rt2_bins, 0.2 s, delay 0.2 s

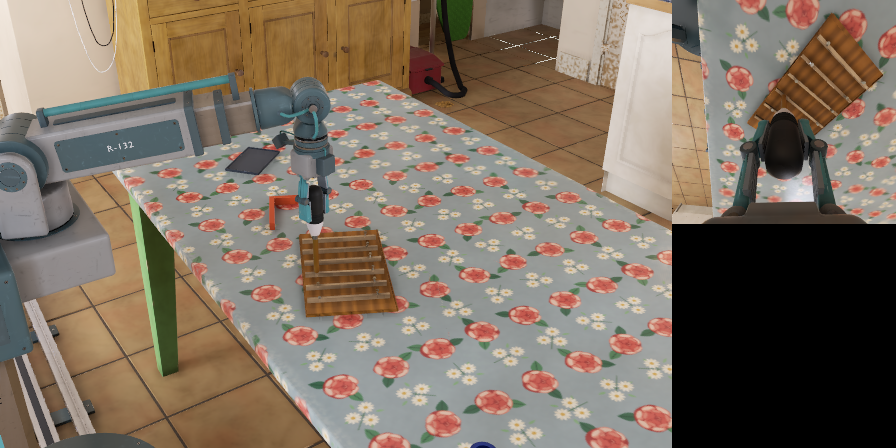R 535 -188 166, 0 0 -100, 97 26 0, 36. Base. Camera -124 -1386 914, 44 75 -50, 86 -52 -2

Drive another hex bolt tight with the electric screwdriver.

0 129 129 129 126 131 128 201 128 128 128
